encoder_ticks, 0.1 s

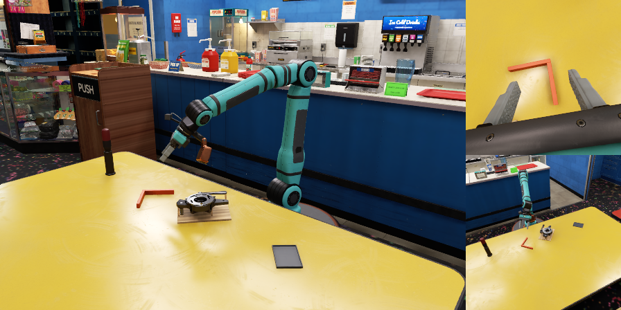R joints 31 -11 119 -29 39 -134, 534 -367 935, 33 -55 -76, -87 -50 -2, 70. Base. Camera 1694 491 1424, -85 -41 -33, -43 90 0
2404,1923,3400,1721,2494,527,70,0,0,2048

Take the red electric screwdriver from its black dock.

2480,1973,3322,1772,2561,488,70,0,0,2048
